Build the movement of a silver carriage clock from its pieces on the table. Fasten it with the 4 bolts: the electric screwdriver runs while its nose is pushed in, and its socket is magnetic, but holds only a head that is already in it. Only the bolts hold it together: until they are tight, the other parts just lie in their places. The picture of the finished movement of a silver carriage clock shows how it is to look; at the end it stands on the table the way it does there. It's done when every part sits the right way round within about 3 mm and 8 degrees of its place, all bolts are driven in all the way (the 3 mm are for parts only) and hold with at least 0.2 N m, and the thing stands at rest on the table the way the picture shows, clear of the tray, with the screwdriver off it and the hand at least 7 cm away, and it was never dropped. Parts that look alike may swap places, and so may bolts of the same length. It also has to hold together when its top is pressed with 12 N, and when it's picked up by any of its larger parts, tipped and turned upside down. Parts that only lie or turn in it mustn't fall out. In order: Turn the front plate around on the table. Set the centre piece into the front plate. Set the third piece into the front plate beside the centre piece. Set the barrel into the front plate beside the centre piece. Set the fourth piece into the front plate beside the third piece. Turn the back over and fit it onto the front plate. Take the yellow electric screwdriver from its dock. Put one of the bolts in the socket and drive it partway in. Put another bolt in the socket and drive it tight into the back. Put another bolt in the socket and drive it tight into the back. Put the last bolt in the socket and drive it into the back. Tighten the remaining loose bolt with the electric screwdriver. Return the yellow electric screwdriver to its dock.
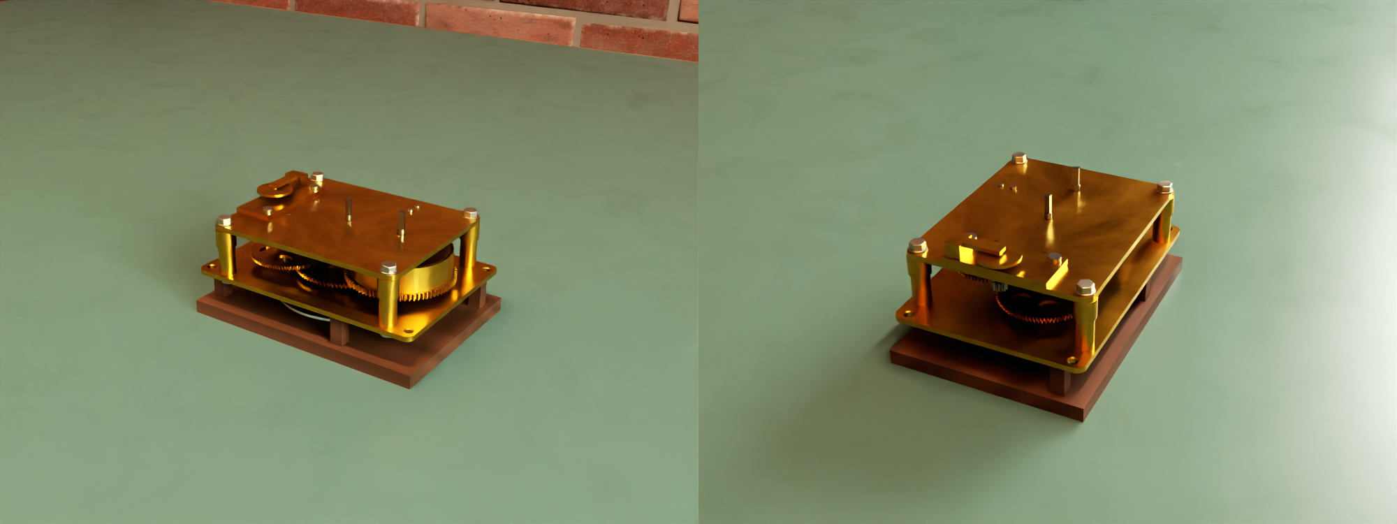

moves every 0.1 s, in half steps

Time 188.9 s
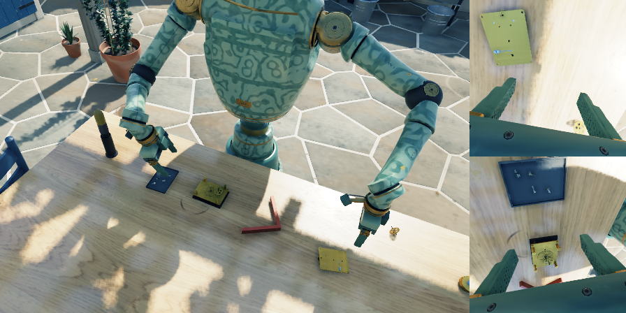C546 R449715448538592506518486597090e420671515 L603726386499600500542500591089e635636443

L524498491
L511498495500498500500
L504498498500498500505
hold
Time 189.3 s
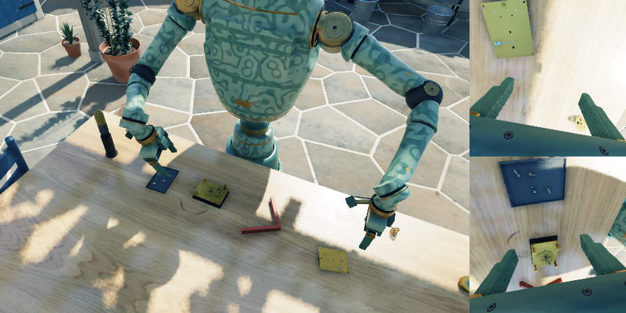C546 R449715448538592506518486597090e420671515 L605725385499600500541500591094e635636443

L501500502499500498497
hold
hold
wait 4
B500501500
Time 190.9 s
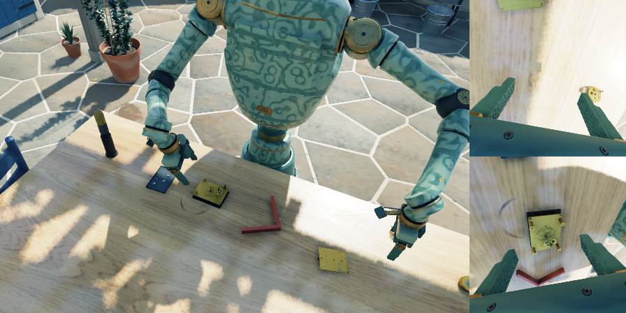C546 R470715438538592506518486597090e439671506 L626725375500600500541500591091e654636434

B500553500
B501555500
B501554500
B501554500
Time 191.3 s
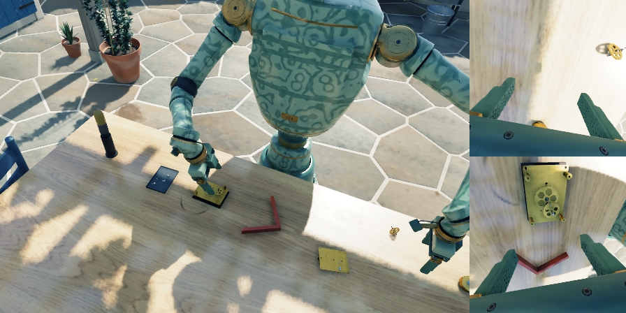C546 R491715428538592506518486597090e460671496 L647726365500600500541500591091e675636424

B501553499
B500552499
B500547500
B501543500
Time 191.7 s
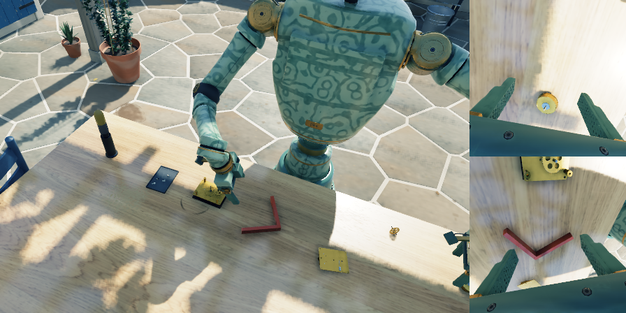C546 R510715419538592506518486597090e479671487 L666726356500600500541500591091e694636415

B501538500
B500531500
B500525500
B500518500
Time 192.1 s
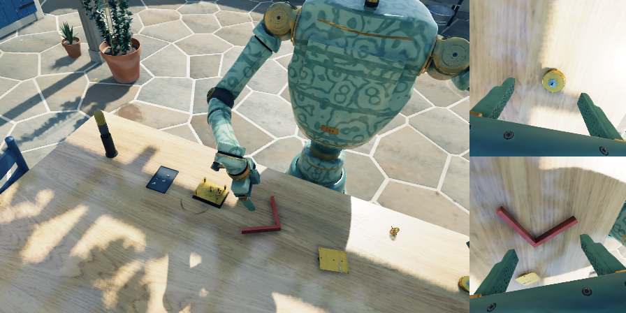C546 R521715414538592506518486597090e492671481 L677726351500600500541500591091e706636409

B500510500
hold
hold
hold
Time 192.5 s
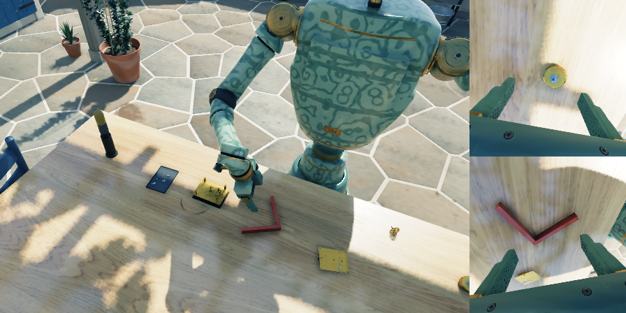C546 R522715413538592506518486597090e494671480 L678725350500600500541500591091e709636408

hold
hold
hold
hold
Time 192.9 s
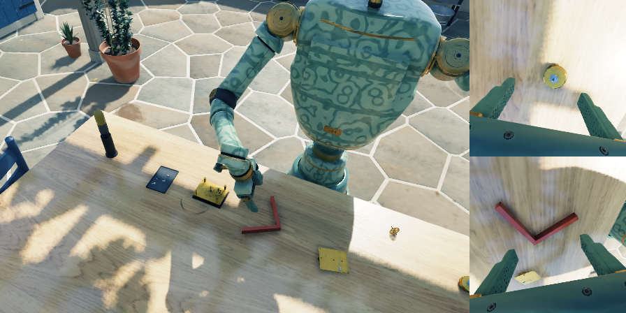C546 R522715413538592506518486597090e494671480 L679726350500600500541500591091e709636408

hold
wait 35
L500500500500500500495
L501502502502496499500
L501506502504490498483
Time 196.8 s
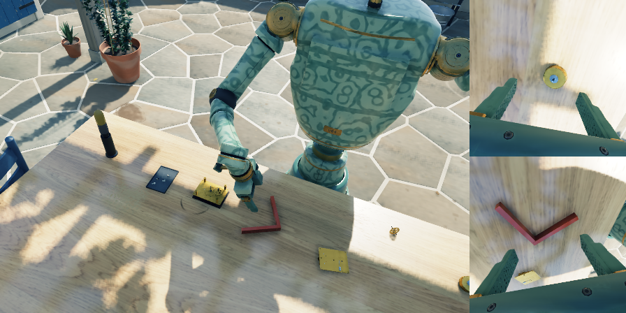C546 R522715413538592506518486597090e494671480 L679726350500600500540500592086e708636408

L501510502507484497500
L502516504511478495478
L502520504515472493500
L502522504516470491479
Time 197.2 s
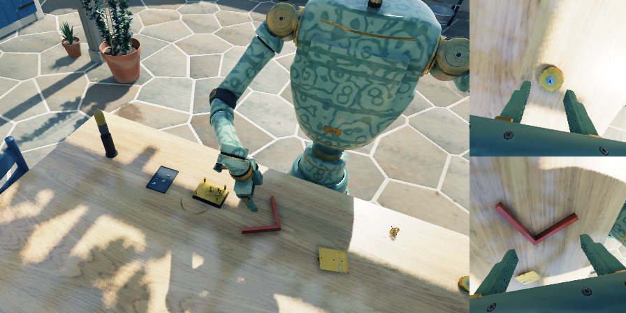C546 R522715413538592506518486597090e494671480 L679729351503600508525492596048e705640405

L504522505515468489500
L504522505515470489488
L504522505511474491500
L502522505507482492500
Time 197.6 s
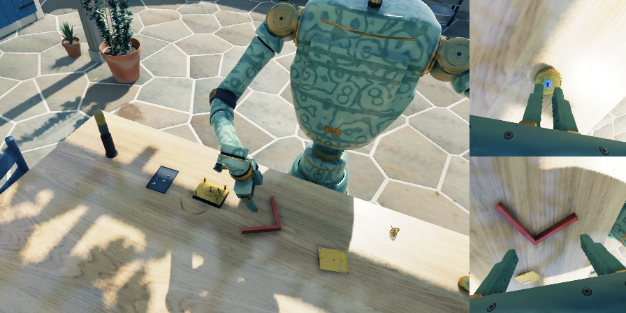C546 R522715413538592506518486597090e494671480 L680734352507598520503480598015e698645401

L503522507505490496500
L502522505
L502518505
L502510504
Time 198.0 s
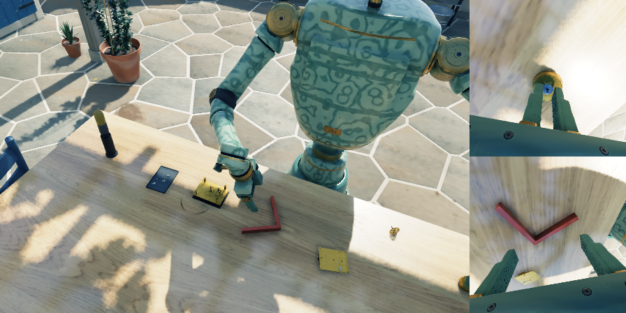C546 R522715413538592506518486597090e494671480 L681739353508597522498478597015e695647401

hold
L500500500
L500500500500500500485
hold
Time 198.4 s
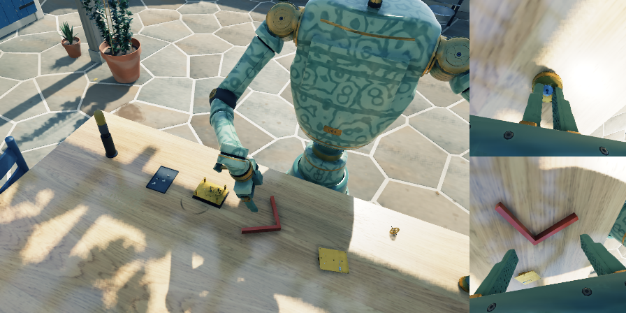C546 R522715413538592506518486597090e494671480 L681740353508597522498478598015e695648401

hold
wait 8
L500496500
L500488500
L499476503
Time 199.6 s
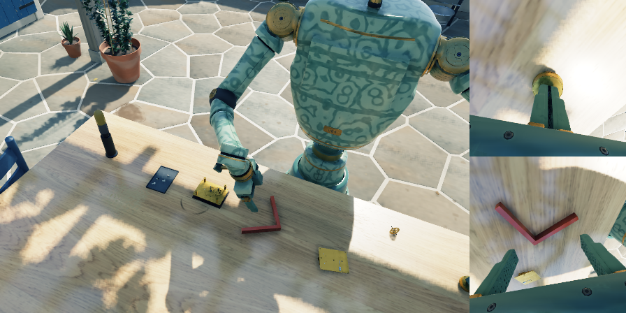C546 R522715413538592506518486597090e494671480 L681739353508597522498478598003e695647401

L499452503
L495430502501502502500
L474432510499510503500
L450450521500518504500
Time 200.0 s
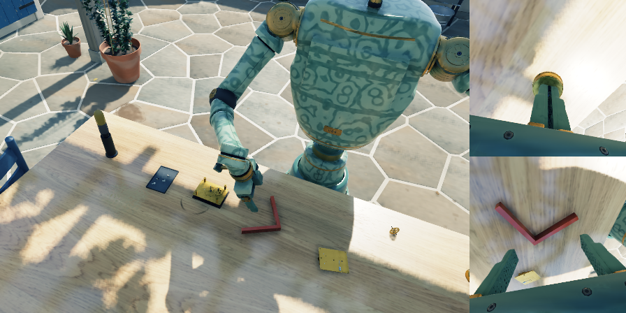C546 R522715413538592506518486597090e494671480 L678727354507598521501479598003e701641402

L428476531501526506500
L411492536500532509500
L404498540498534510500
L403496538498534510500
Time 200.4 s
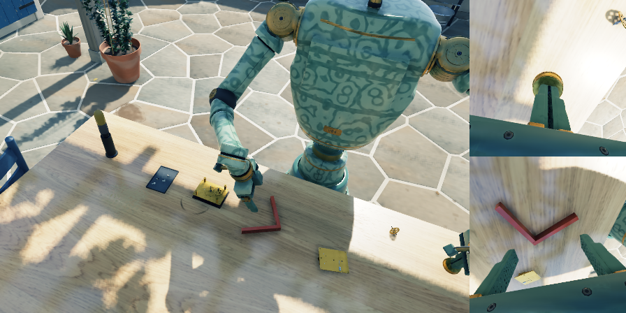C546 R522715413538592506518486597090e494671480 L663724360507598519520480596003e701641402

L404496540498534510500
L406496539499536507500
L404496540499536507500e465516481
L404496540497534508500
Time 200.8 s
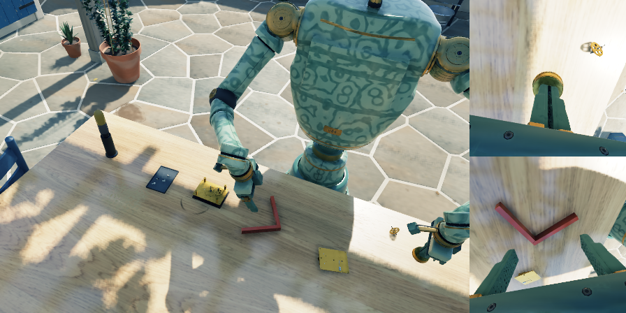C546 R522715413538592506518486597090e494671480 L641723369506599515548484586003e695644399

L404496540497534508500
L407496538497534508500
L405498537497536508500
L404498540496536506500
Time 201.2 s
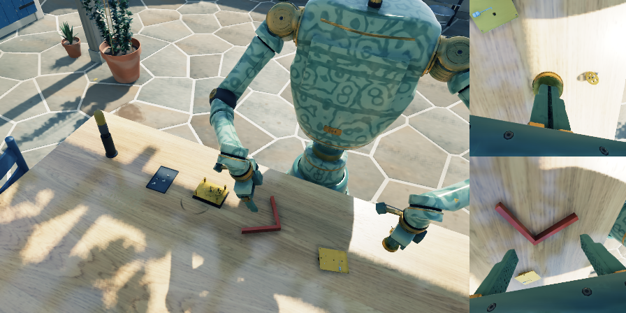C546 R522715413538592506518486597090e494671480 L620723377504599512570489571003e684650395

L406498539496534506500
L406496539496534506500
L407496538498534505500
L406496539498534505500
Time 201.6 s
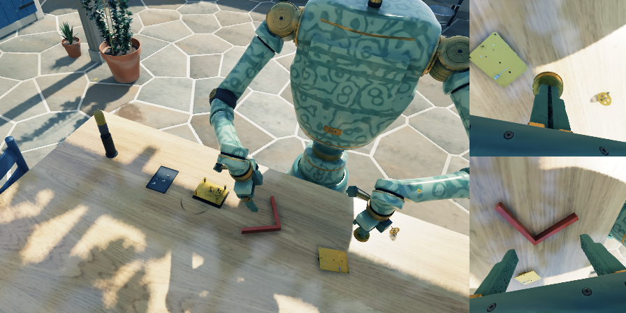C546 R522715413538592506518486597090e494671480 L600722386503600509586493551003e670655392

L406498539495536504500
L406496539495536504500
L407496538495534504500
L405496537495534504500
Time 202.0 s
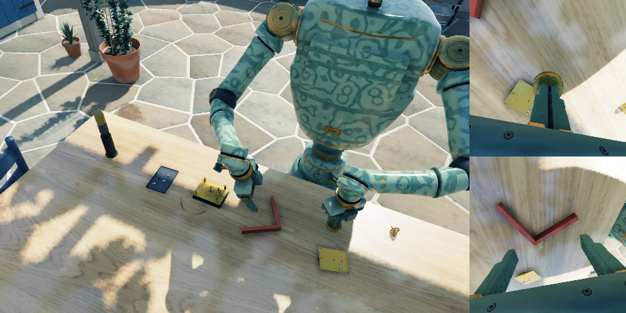C546 R522715413538592506518486597090e494671480 L582722393502600506595496531003e651658392

L405496537495536504500
L407496538495534504500
L415496535495532504500
L427496529495528504500
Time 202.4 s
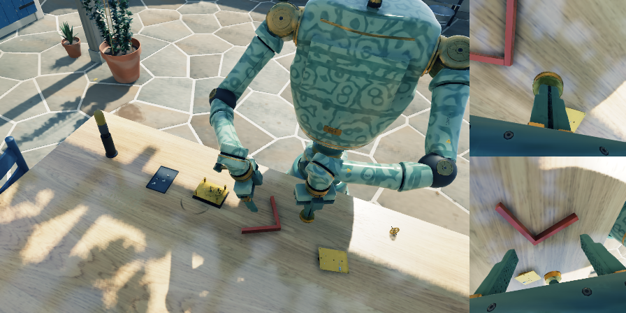C546 R522715413538592506518486597090e494671480 L560721402501600502600499503003e632659395

L447498520497520503500
L468498512498512501500
L485498507
hold
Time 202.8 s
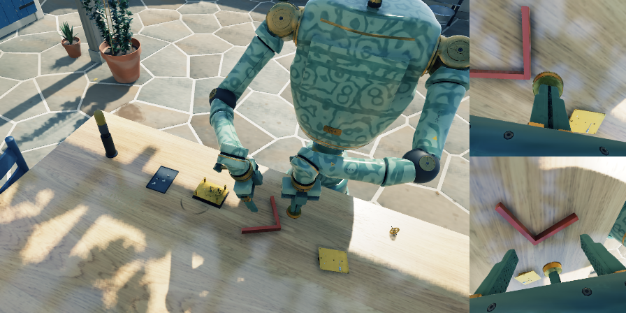C546 R522715413538592506518486597090e494671480 L552721405500600501600500492003e624659398

hold
hold
hold
B500499500
B500495500
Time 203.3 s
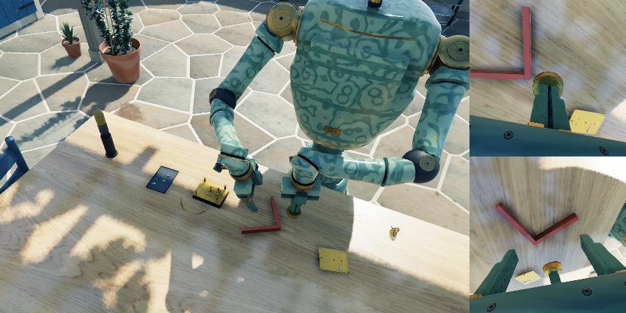C546 R522715413538592506518486597090e494671480 L552721405500600501600500492003e624659398

B500488500
B500480500
B500472500
B500465500
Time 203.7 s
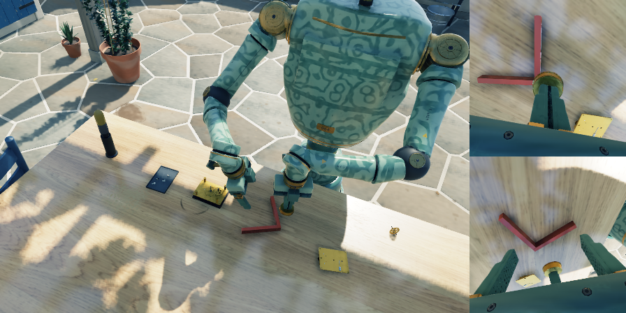C546 R515715416538592506518486597090e487671484 L545721408500600501600500493003e617659401

B500459500
B500454500
B501450500
B501445500
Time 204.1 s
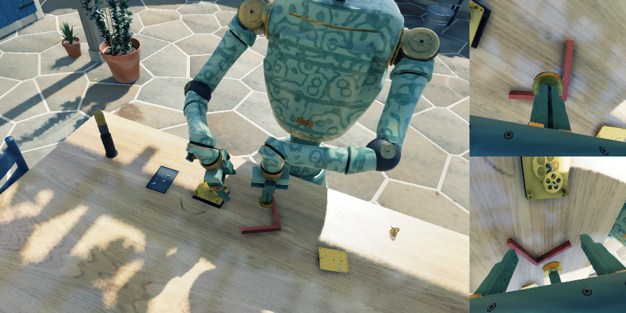C546 R498715424538592506518486597090e469671491 L528721416500600501600500493003e600659409

B500444500
B500443500
B500444500
B500445500
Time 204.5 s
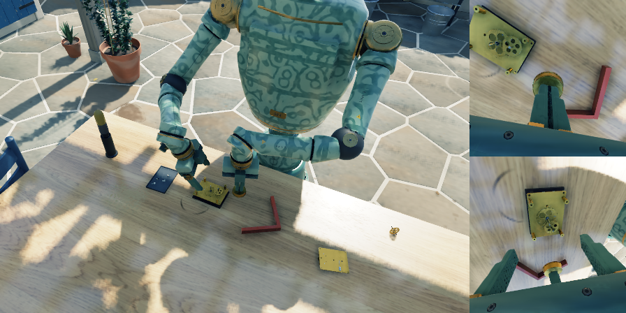C546 R476715434538592506518486597090e448671501 L506721426500600501600500493003e578659419

B500448500
B500451500
B500456500
B501461500
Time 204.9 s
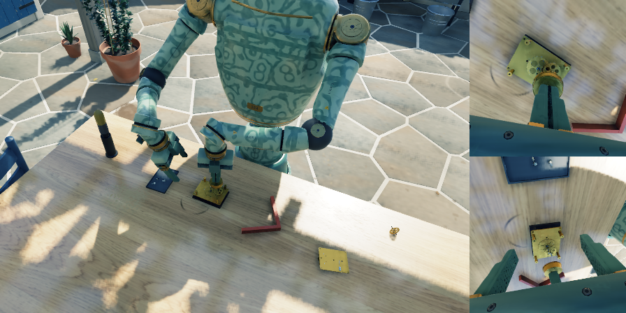C546 R457715443538592506518486597090e429671510 L486721435500600501600500493003e559659428

B501469500
B500476500
B500483500
B500491500
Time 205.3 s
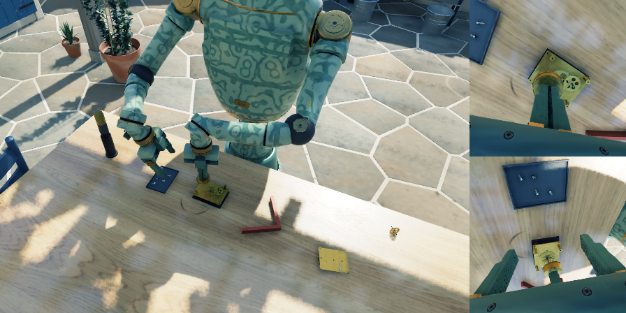C546 R447715447538592506518486597090e419671514 L477721439500600501600500493003e549659432

hold
hold
hold
hold
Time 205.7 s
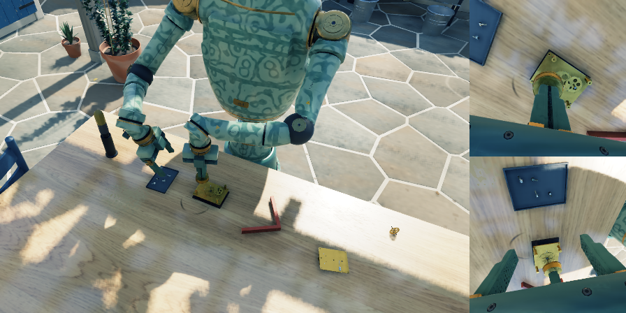C546 R446715447538592506518486597090e418671515 L476721439500600501600500493003e549659432

hold
hold
hold
hold
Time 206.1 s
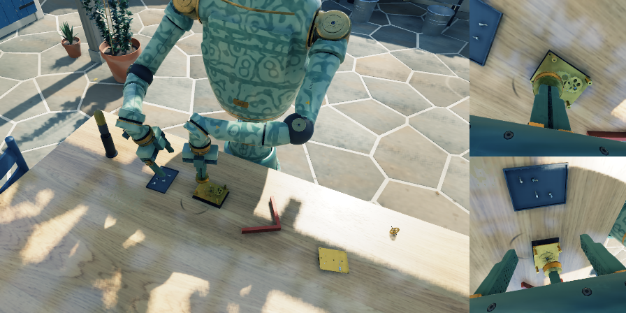C546 R446715448538592506518486597090e418671515 L476721439500600501600500493003e549659432

hold
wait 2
L503510501
L504524500
L504534500
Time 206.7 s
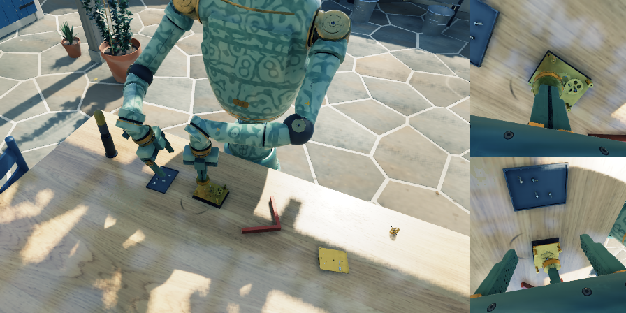C546 R446715448538592506518486597090e418671515 L477724439500600501600500493003e549660433

L503532501
L501530502
L500524500
L502518499
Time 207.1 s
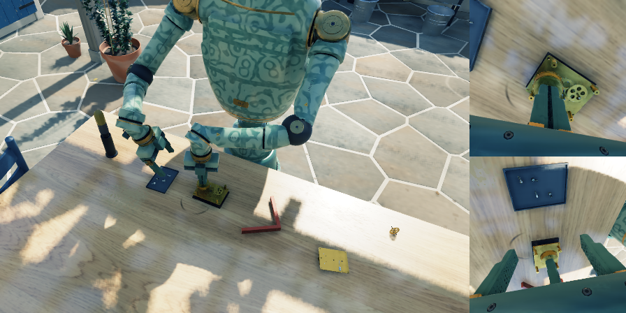C546 R446715448538592506518486597090e418671515 L477730439500600501600500493003e549663435

L503512501
L501506502
hold
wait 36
L502500499
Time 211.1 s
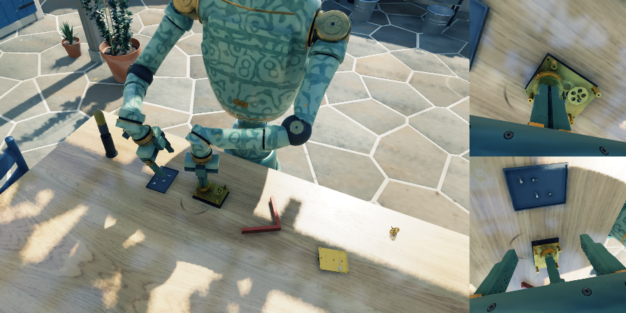C546 R446715448538592506518486597090e418671515 L477732439500600501600500493003e549664436

L502502499500502500500
L500504500
L500504500500504500500
L500504500
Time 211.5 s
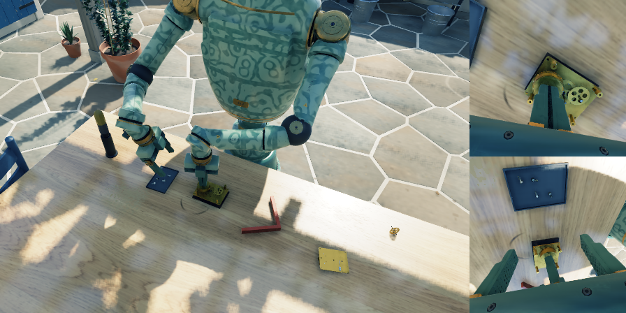C546 R446715448538592506518486597090e418671515 L477733439500600501600500490003e549664436

L502504499
hold
L502502499
hold
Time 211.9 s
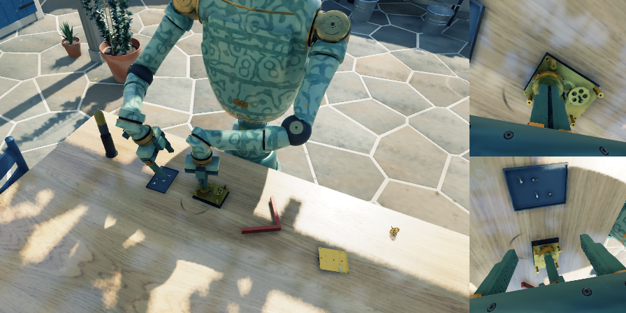C546 R446715448538592506518486597090e418671515 L477734439500600501600500490003e549664436

L502500499
hold
L503500501
L503500501
hold
L502500499
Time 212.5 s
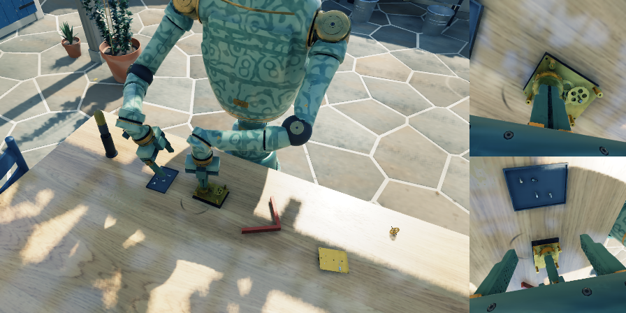C546 R446715448538592506518486597090e418671515 L477734439500600501600500490003e549664436

hold
hold
hold
L501500502
hold
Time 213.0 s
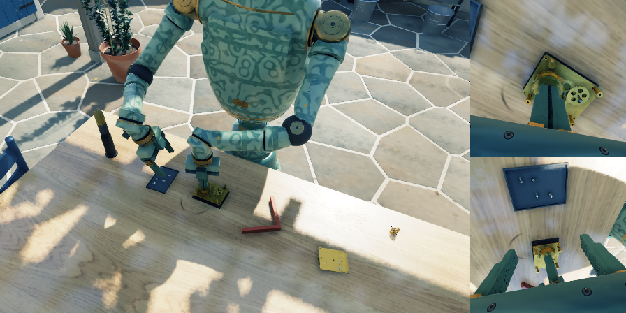C546 R446715448538592506518486597090e418671515 L478734438500600501600500490003e549664436

L503500501500502500500
hold
hold
L500502500
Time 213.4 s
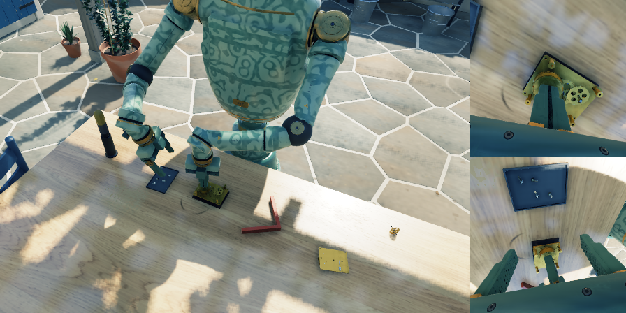C546 R446715448538592506518486597090e418671515 L478734439500600501599500489003e549664436

hold
hold
L502502499
hold
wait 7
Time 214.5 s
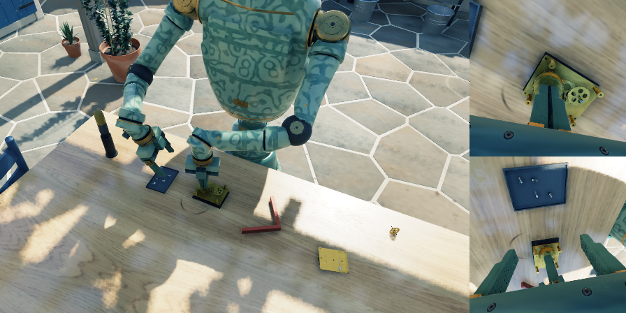C546 R446715448538592506518486597090e418671515 L477734439500600501599500489003e549664436

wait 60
L500500500
hold
L500500500500500500515
L500500500500500500511
hold
L501498502
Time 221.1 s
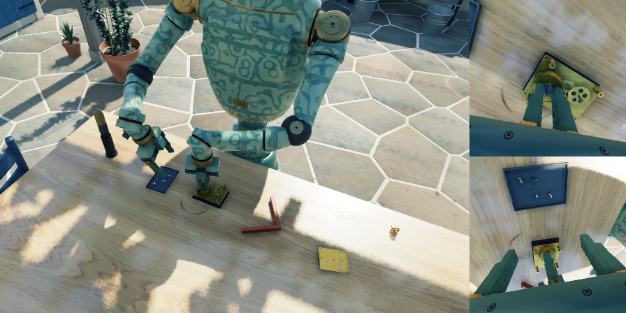C546 R446715447538592506518486597090e418671515 L477735438500600501599500490014e549664436

hold
L500496500
L500490500
L500478500
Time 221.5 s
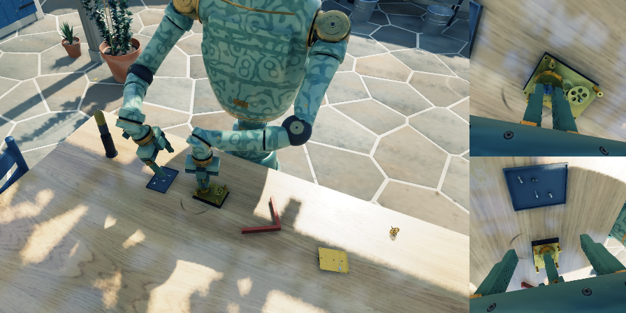C546 R446715447538592506518486597090e418671515 L477734439500600501599500489014e549664436

L514470496500498500504
L539470493500490500500
L563480489500482500507
L582490487500476500500
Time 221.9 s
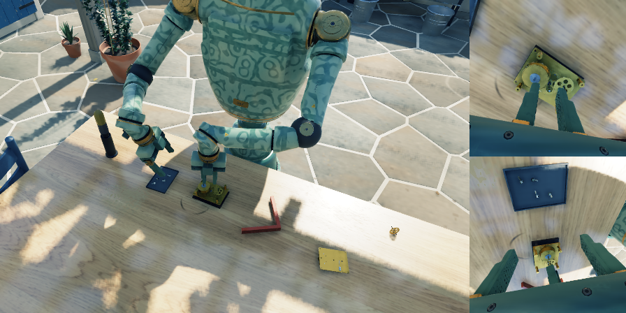C546 R446715448538592506518486597090e418671515 L485728437500600500600500496025e557662432

L594496485502472499507
L600498483502470499500
L600500483500470500506
L603500484499470498500
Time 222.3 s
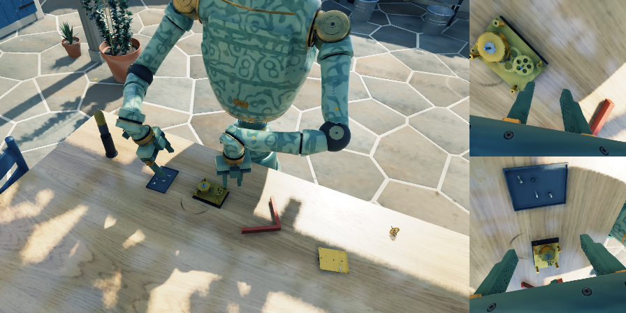C546 R446715447538592506518486597090e418671515 L505727433499600500598501517038e578661428

L601500485501470497507
L600498483502470499500
L600498483502470499506
L599498485500472500500
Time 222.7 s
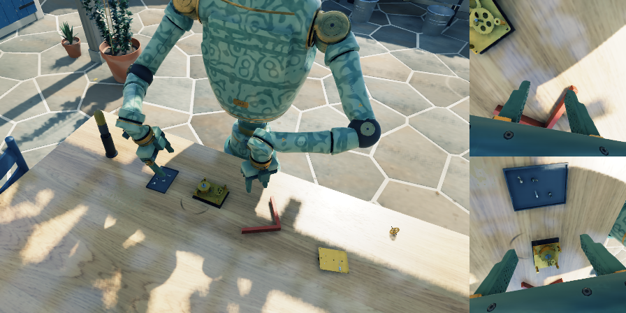C546 R446715447538592506518486597090e418671515 L526727429499600501592500539051e598657429

L597498486500472500507
L598498484499470498500
L599498481501470497507
L598498484502472499500
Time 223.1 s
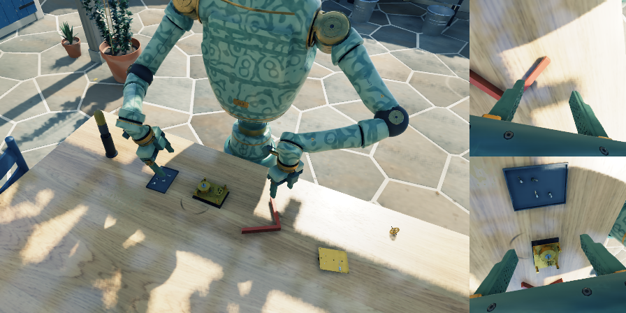C546 R446715448538592506518486597090e418671515 L547727425500600500582500558065e617650435

L599498485500472500506
L600498483500470500500
L600498483500470500507
L601498485500470500500
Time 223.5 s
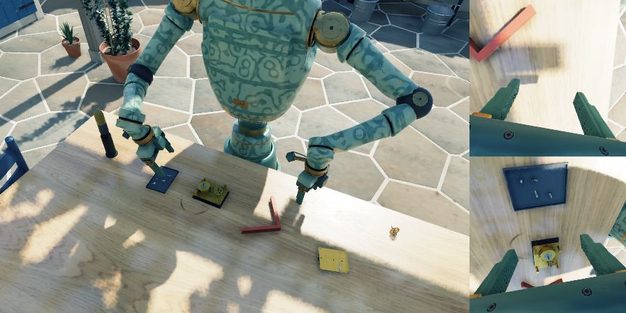C546 R446715448538592506518486597090e418671515 L565726422499600500569500572078e631639442

L598496484500472500506
L598498484500472500500
L594498483499472498505
L584498486499474498500
